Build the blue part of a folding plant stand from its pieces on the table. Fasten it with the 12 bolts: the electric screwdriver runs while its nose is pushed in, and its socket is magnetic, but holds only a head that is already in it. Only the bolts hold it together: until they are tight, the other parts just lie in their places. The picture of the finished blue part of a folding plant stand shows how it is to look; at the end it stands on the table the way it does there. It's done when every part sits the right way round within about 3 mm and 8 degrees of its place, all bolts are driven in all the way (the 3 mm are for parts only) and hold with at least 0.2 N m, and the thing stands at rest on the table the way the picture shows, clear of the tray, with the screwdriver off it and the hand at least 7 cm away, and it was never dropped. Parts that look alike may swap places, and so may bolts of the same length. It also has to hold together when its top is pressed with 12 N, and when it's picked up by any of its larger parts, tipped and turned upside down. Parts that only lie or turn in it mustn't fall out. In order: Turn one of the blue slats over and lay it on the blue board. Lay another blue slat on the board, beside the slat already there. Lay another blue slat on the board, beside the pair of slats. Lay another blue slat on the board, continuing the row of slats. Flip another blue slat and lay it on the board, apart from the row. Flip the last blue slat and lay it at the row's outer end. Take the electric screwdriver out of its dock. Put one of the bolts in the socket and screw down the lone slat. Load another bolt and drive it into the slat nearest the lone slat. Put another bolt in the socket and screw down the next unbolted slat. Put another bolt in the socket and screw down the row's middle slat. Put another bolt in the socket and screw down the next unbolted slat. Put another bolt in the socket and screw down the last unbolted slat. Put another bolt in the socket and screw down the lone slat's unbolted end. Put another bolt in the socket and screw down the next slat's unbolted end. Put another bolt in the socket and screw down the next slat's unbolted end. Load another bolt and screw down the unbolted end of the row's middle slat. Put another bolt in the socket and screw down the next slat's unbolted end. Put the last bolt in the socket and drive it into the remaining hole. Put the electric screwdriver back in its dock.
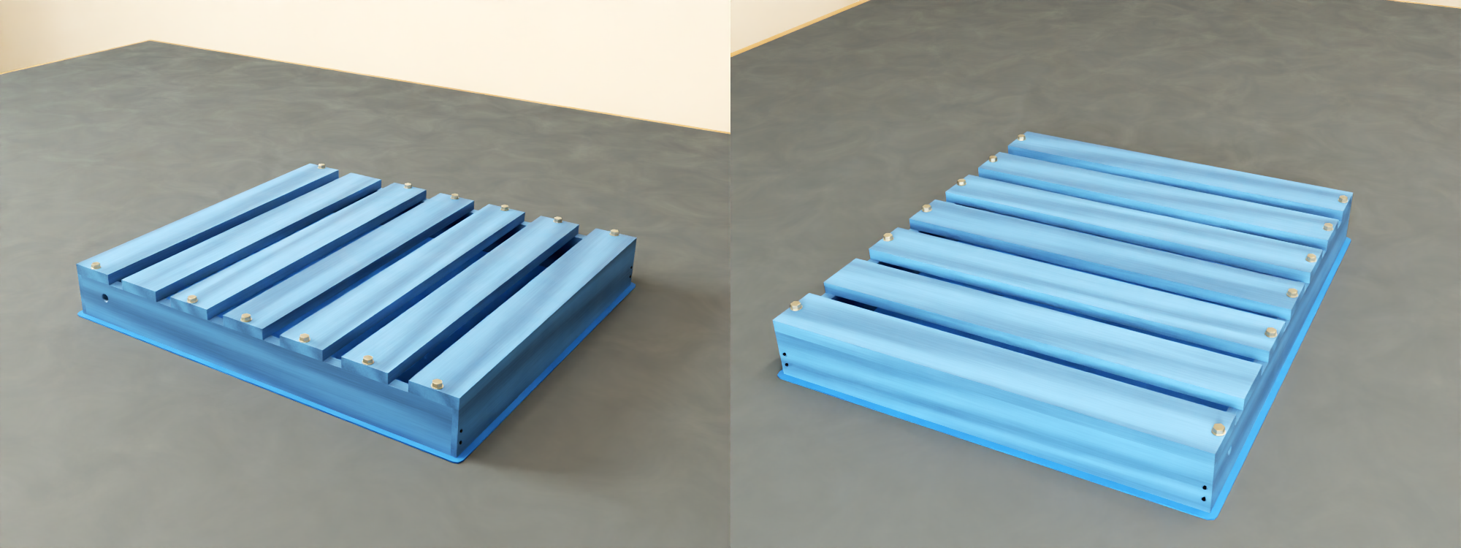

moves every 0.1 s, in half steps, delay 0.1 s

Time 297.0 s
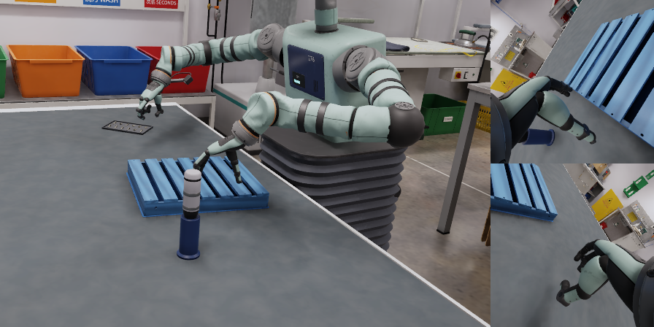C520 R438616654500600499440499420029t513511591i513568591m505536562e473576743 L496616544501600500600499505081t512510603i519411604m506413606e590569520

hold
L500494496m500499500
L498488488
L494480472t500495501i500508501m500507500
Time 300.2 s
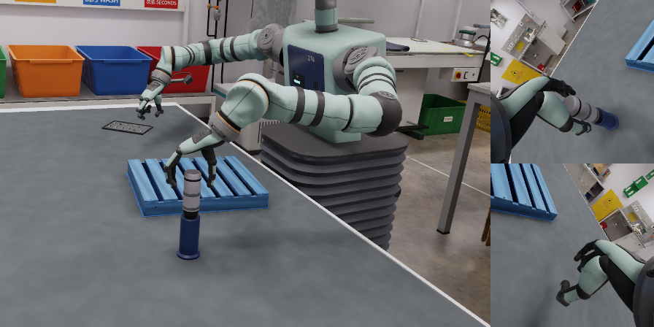C520 R438616653500600499440499420029t513511591i513568591m505536562e473576743 L484603496501600500599499513058t512496605i520425605m505426605e577566520

L502526502
L502516502
L502508502
hold
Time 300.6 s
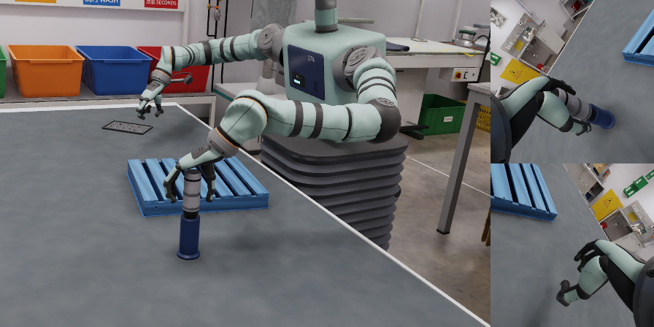C520 R438616653500600499440499420029t513511591i513568591m505536562e473576743 L484608496501600500599499513058t512496605i520425605m505426605e577568521

hold
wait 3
L502498502
L502500502
L502502502
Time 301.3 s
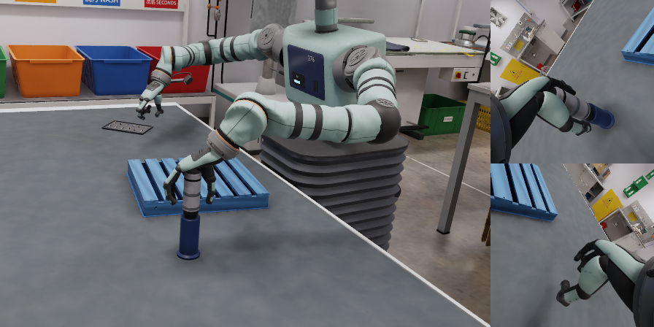C520 R438616654500600499440499420029t513511591i513568591m505536562e473576743 L484609496501600500599499513058t512496605i520425605m505426605e577568521

L502502500
L500502500
L500502502
L502502502
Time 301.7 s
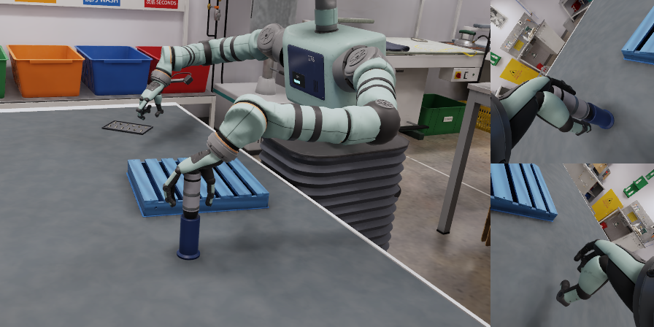C520 R438616654500600499440499420029t513511591i513568591m505536562e473576743 L484610496501600500599499513058t512496605i520425605m505426605e577569521

L502504502
L502506502
L502498500
hold
hold
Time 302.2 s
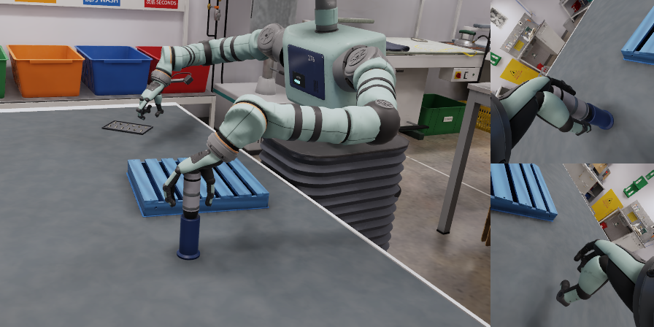C520 R438616654500600499440499420029t513511591i513568591m505536562e473576743 L484610496501600500599499513058t512496605i520425605m505426605e577569521

hold
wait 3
Lt500496500i500504500m500505500
Lt500495500
Li500505500m500505500
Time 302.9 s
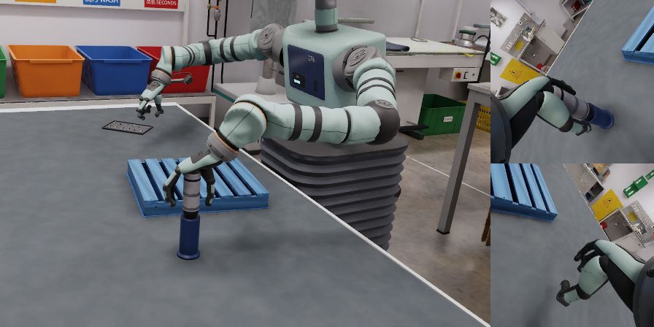C520 R438616654500600499440499420029t513511591i513568591m505536562e473576743 L484610496501600500599499513054t513494605i520427605m505428605e577569521

Lt500496500i500505500m500505500
Lt500496500i500505500m500505500
Lt500496500i500505500m500505500
Lt500496500i500505500m500505500
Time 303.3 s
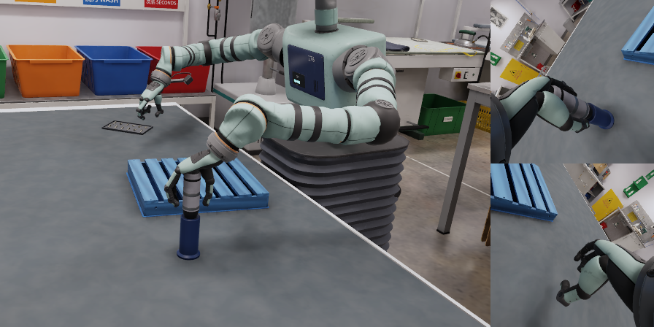C520 R438616654500600499440499420029t513511591i513568591m505536562e473576743 L484610496501600500599499513043t513489605i520433605m505434605e577569521

Lt500496500i500505500m500505500
Lt500496500i500505500m500505500
Lt500501500i500505500m500505500
Li500505500m500505500
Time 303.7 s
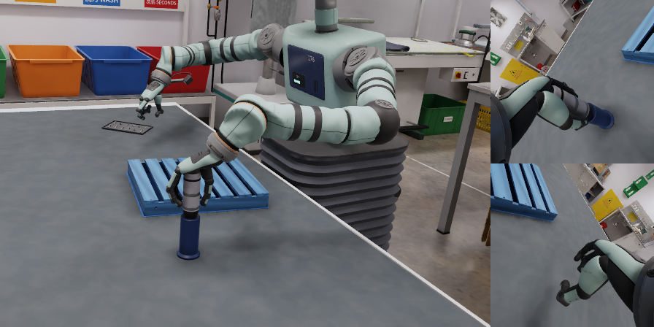C520 R438616654500600499440499420029t513511591i513568591m505536562e473576743 L484610496501600500599499513033t513485605i520439605m505440605e577569521

Li500506500m500505500
Lt500495499i500502499m500501499
Lt501484497i499505498m500505498
Lt502476494i499510497m500509496
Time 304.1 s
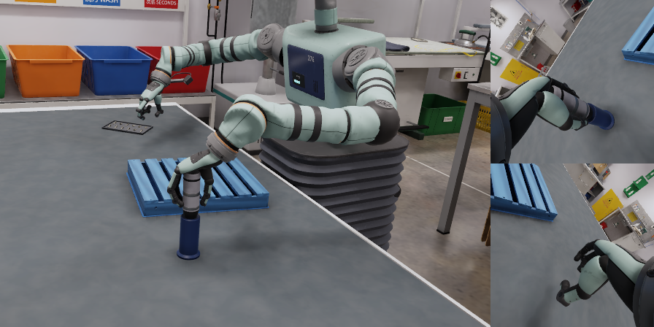C520 R438616654500600499440499420029t513511591i513568591m505536562e473576743 L484610496501600500599499513028t513483604i520442605m505443605e577569521

Lt502476493i498512496m499512495
Lt502476493i498514496m499513495
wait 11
L504494502
L504486502
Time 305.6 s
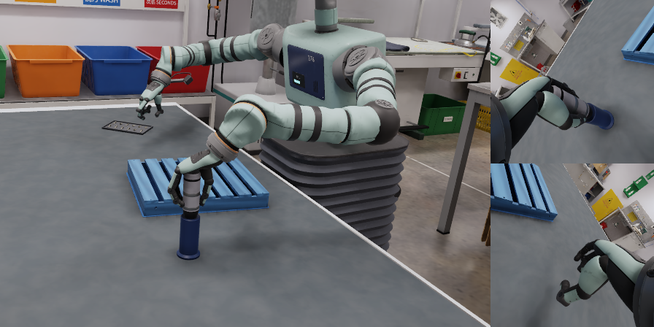C520 R438616654500600499440499420029t513511591i513568591m505536562e473576743 L484610496501600500599499513026t513482604i520443605m505443605e577568521

L504472502
L504458502
L502446504
L500438504500502500500
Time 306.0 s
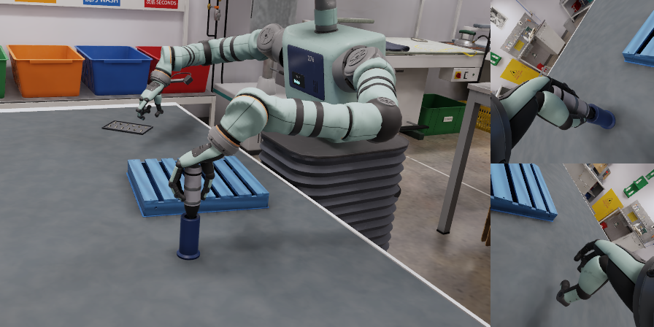C520 R438616653500600499440499420029t513511591i513568591m505536562e473576743 L485604496501600500599499514026t513482604i520443605m505444605e578565520

L500436502
L502438502t501476493
L504444502
L504450502
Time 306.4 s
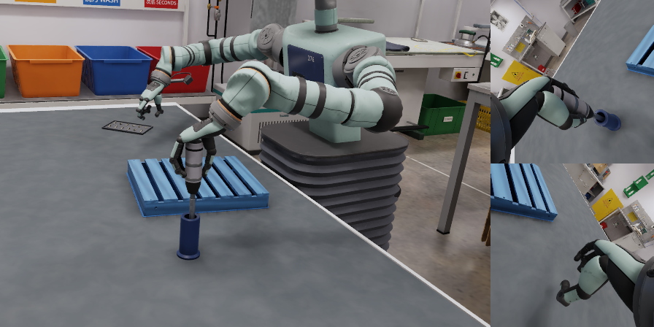C520 R438616653500600499440499420029t513511591i513568591m505536562e473576743 L485590496501600500599499513026t512482604i520443605m505444605e577560520

L502462502t502476493
L502476502
L500486502
L502492502
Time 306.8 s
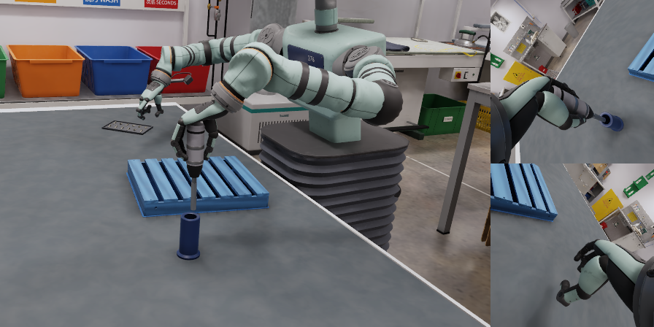C520 R438616653500600499440499420029t513511591i513568591m505536562e473576743 L485585496501600500599499513026t512482604i520443605m505444605e576557520

hold
hold
L502494502
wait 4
Lt503476493
hold
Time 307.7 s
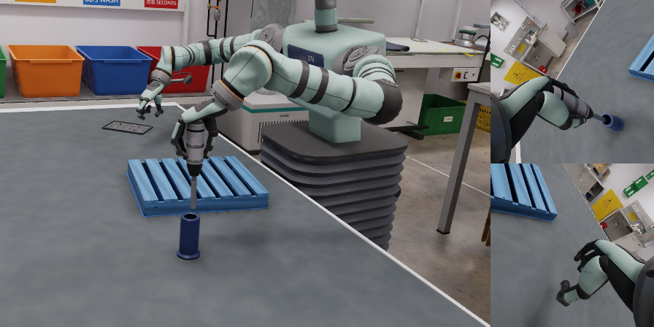C520 R438616653500600499440499420029t513511591i513568591m505536562e473576743 L485585496501600500599499513026t512482604i520443605m505444605e576557520

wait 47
Li498514496
hold
hold
hold
hold
hold
hold
hold
hold
R502498502500496500500 L502490502
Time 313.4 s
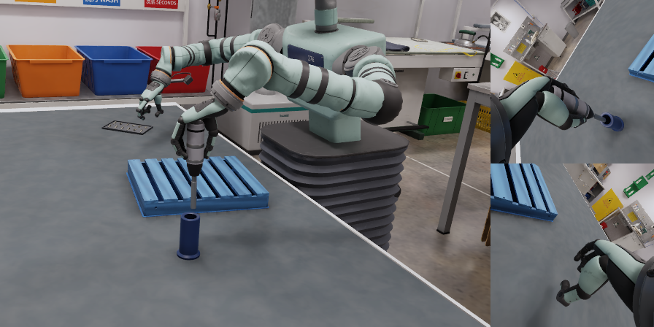C520 R438616653500600499440499420029t513511591i513568591m505536562e473576743 L485585496501600500599499513026t512482604i520443605m505444605e576557520

R502500500500492500500 L502482502
R502502498500484500500 L502476502
R502504496500476500500 L502474504
R504506494500470500500 L502474504
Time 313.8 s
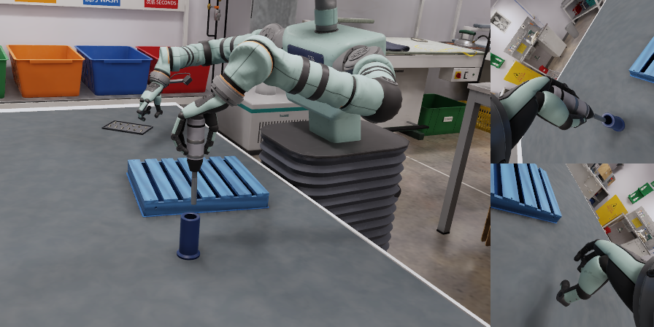C520 R438617652500600499453499412029t513511591i513568591m505536562e473576742 L485581496501600500599499513026t512482604i520443605m505444605e575556520

R504508494500466500500 L502476502
R504508494498464500500 L502484502
R504508494498462500500 Lt502476493
R502508494500464500500 L502494502
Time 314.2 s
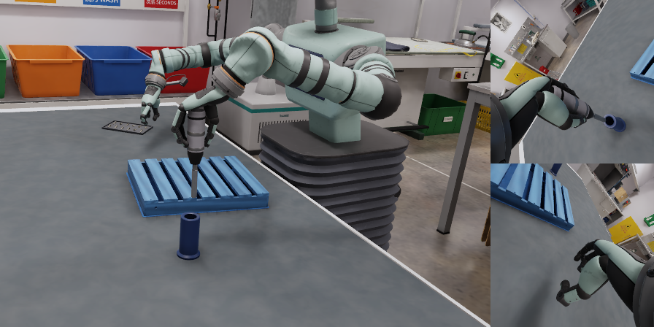C520 R438620651501600499479499402029t513511591i513568591m505536562e472578740 L485579496501600500599499513026t512482604i520443605m505444605e575555520

R502508494500464500500
R504508494500464500500
R504508494500464500500
R502508494500464500500
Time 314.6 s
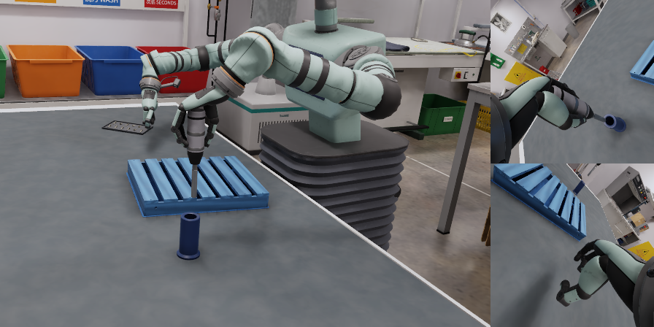C520 R439622649501600499504499400029t513511591i513568591m505536562e470581736 L485579496501600500599499513026t512482604i520443605m505444605e575555520

R502510494500464500500
R504510496500464502500
R506508494500462502500
R504508494500462500500
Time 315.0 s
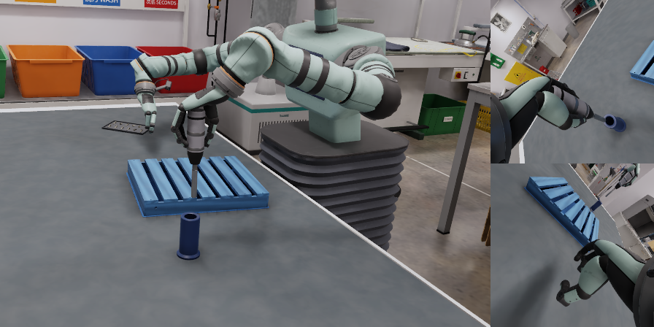C520 R439625647501600499532499405029t513511591i513568591m505536562e468583730 L485579496501600500599499513026t512482604i520443605m505444605e575555520

R502508494500464500500
R502508494500464500500
R504508494500464500500
R504506494500468500500
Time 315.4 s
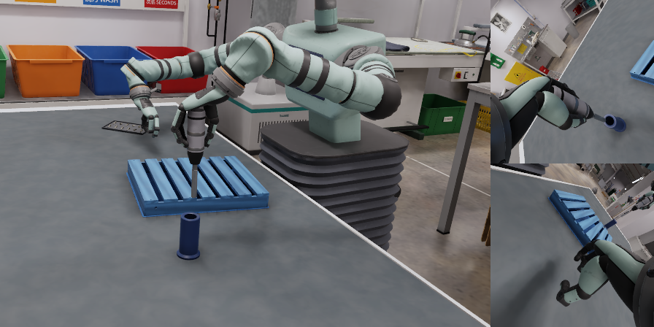C520 R439628645501600499557499418029t513511591i513568591m505536562e465584722 L485579496501600500599499513026t512482604i520443605m505444605e575555520

R504504496502472500500
R502502498502478500500
R502500498500486500500
R502500500
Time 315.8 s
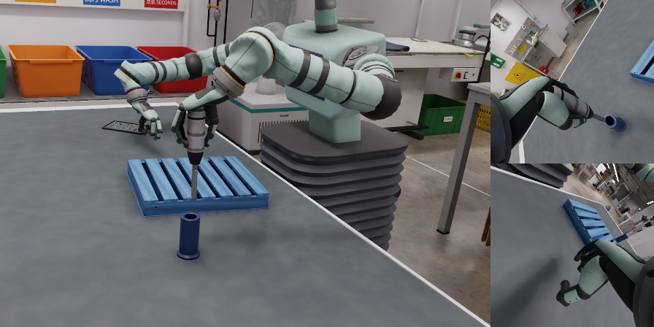C520 R439629644502600500571499430029t513511591i513568591m505536562e464584717 L485579496501600500599499513026t512482604i520443605m505444605e575555520

R502498502500498502500
hold
hold
hold
B500497500
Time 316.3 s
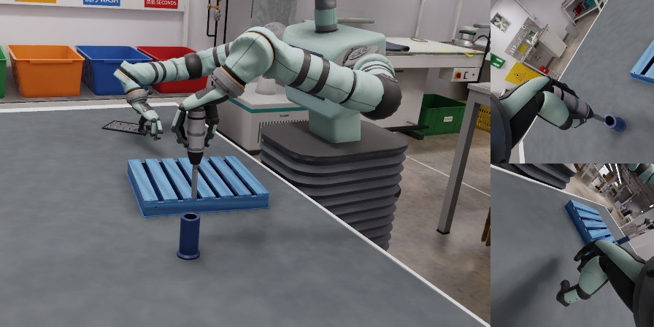C520 R439629644501600500571499430029t513511591i513568591m505536562e464584717 L485579496501600500599499513026t512482604i520443605m505444605e575555520

B500489500
B500477500
B499465500
B499455500
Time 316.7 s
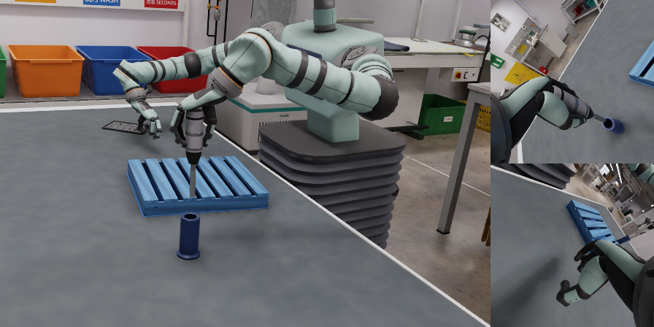C520 R435629652501600501571500430029t513511591i513568591m505536562e460584726 L481579504501600501599499513026t512482604i520443605m505444605e571554528

B499447500
B499441500
B499438500
B499438499
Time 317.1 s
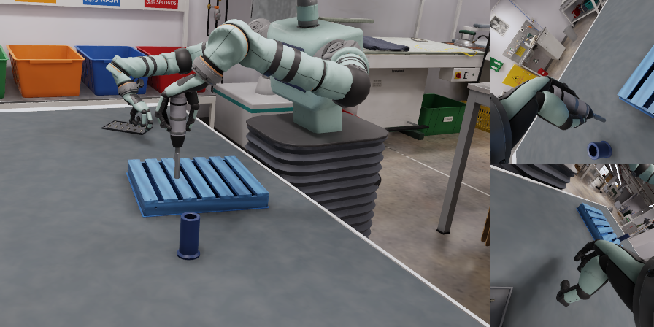C520 R425629672501600500571499430029t513511591i513568591m505536562e448584748 L471579524501600500599499513026t512482604i520443605m505444605e559555551

L502494502 B499440499
B500444500
B500451500
B499461500
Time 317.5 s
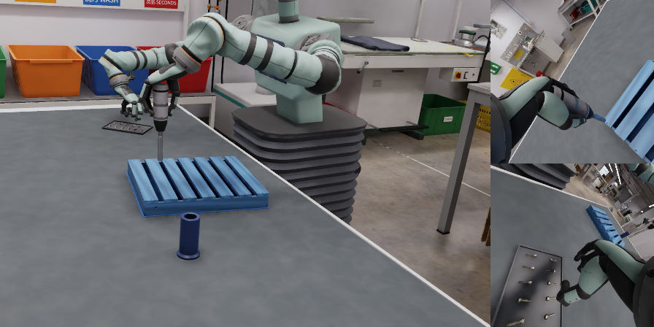C520 R413629696501600500571499430029t513511591i513568591m505536562e437584770 L458578548501600500599499513026t512482604i520443605m505444605e548555573

R506496496500500500500 B499472500
B500484500
hold
hold
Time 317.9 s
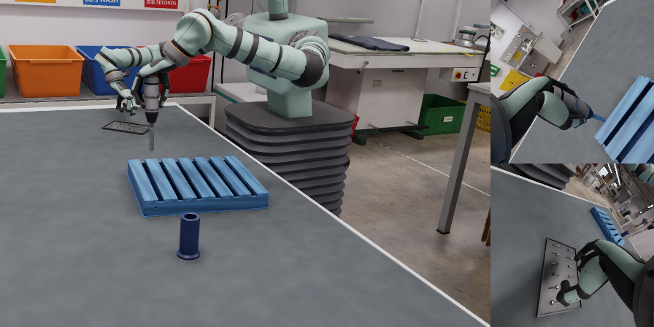C520 R408629705501600500571499430029t513511591i513568591m505536562e433584777 L453578558501600500599499513026t512482604i520443605m505444605e544555580

R502496498
hold
hold
hold
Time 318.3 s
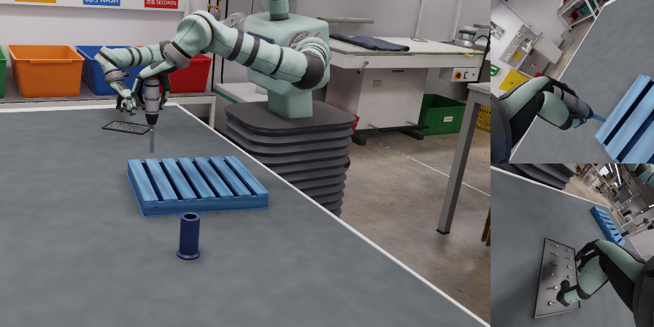C520 R408629704501600500571499430029t513511591i513568591m505536562e433584777 L454579556501600500599499513026t512482604i520443605m505444605e544555580

hold
hold
hold
Li498514495
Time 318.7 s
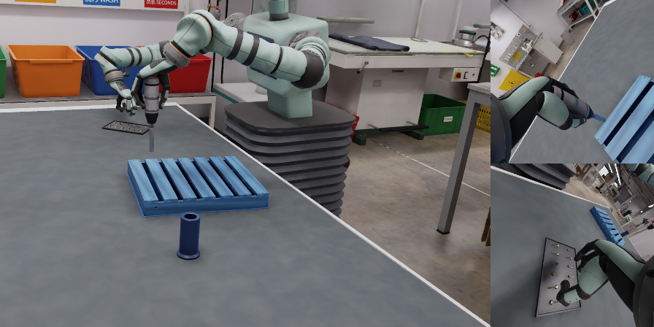C520 R408629705501600500571499430029t513511591i513568591m505536562e433584777 L454579556501600500599499513026t512482604i520443605m505444605e544555580

hold
hold
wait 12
R502496502 L502494504
R504488502502498502500 L502494514502500502500
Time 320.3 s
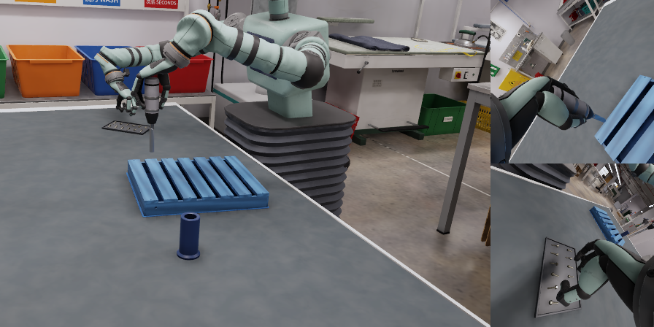C520 R408629705501600500571499430029t513511591i513568591m505536562e433584777 L454579557501600500599499513026t512482604i519443605m505444605e544555580

R506476504504496502500t500502500i500497500 L502492526506502504500
R508460504508492504500t501508500i501492500 L500492544512502508500
R510446506514488508500t501512500i501488500 L498492562518502512500
R514440506516486508500t501511500i501488500 L497492578524504514500
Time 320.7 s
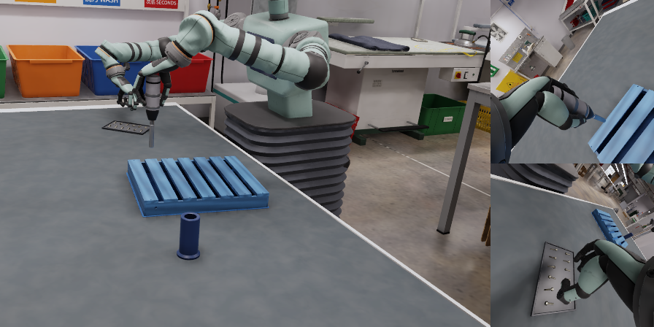C520 R410621705497600507575507434019t513517591i514561591m505536562e431579777 L453578566495599509599504511026t512482604i519443605m505444605e548555580

R512442504514486506500t501507500i501489500 L497490588526506516500
R508454504510490504500i501495500 L495492592528506516500
R506470504506494502500t501503500i501496500 L495492596530504516500
Rt500501500i500499500 L495492596528504516500
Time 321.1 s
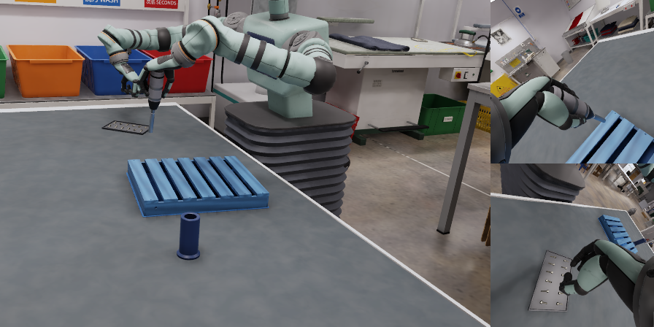C520 R411612706493599514580515441006t515525591i515551592m505536562e428571775 L451577586484594529599514510026t512482604i519444605m505444605e553558579

R502494502t500498499i501496499m500500499 L495492594528506516500
Rt500501498i501494498m500500498 L495492594528506516500
Rt500504498i501493497m500500497 L493494594528504516500
Rt500505498m500500497 L493494594530504518500
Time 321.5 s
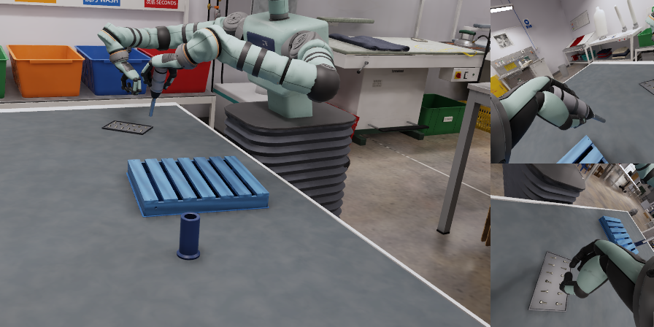C520 R411611706493599514580514442002t515526589i516545590m505536560e428571775 L449576608474584548596524510026t512482604i519444605m505444605e555564580

R502496502500500502500t500504499m500500497 L495494596530506518500
Rt500501502i499506503m500500502 L495494596528506516500
R502498502500500500500m500499503 L493494596528506516500
L495496596528506518500
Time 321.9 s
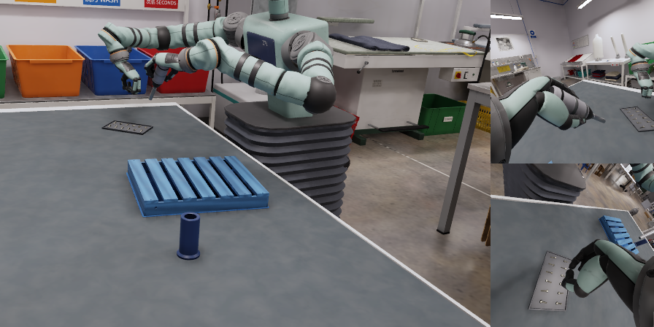C520 R412611706492599515580515442000t515529590i516548591m505536560e428571775 L448575629466568565593534513026t511482604i519444605m505444605e553572581

Rm500500502 L495496592528504518500i499513496
R502496502m500501501 L497496584524504514500
L497496572520504512500
Rm500501501 L500496552516502510500
